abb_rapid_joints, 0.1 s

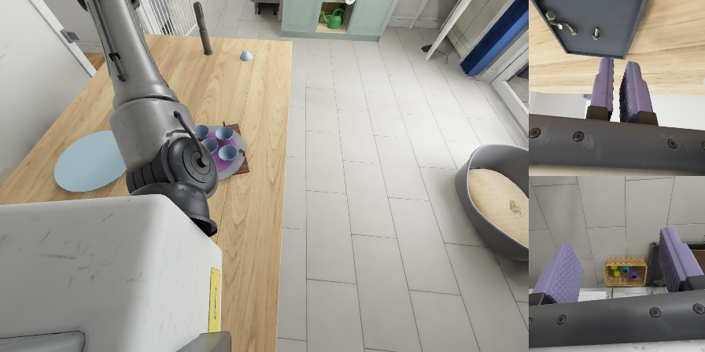R joints 33 100 -43 130 -81 72 125, 316 -426 161, 0 17 -99, 100 -5 -1, 76. L joints 33 123 -133 101 36 -18 -14, -218 727 54, -41 37 -83, -70 -72 3, 11. Torso joints 496. Base. Camera 165 66 628, 4 49 -87, 100 -8 0
T_ROB_R: MoveAbsJ [32.6,100.1,-42.6,130.3,-81.5,71.9,125.0], vmax, fine, tool0;
T_ROB_R: g_MoveTo 76.2;
T_ROB_L: MoveAbsJ [32.6,123.4,-132.5,101.4,36.5,-17.5,-13.5], vmax, fine, tool0;
T_ROB_L: g_MoveTo 10.7;
Set_torso [495.8];
Set_base [0.0,0.0,0.0];

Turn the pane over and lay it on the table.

T_ROB_R: MoveAbsJ [32.6,100.0,-42.6,130.3,-81.5,71.9,125.0], vmax, fine, tool0;
T_ROB_L: MoveAbsJ [21.5,122.6,-121.5,106.0,39.7,-17.2,-17.5], vmax, fine, tool0;
Set_base [0.1,0.0,0.0];
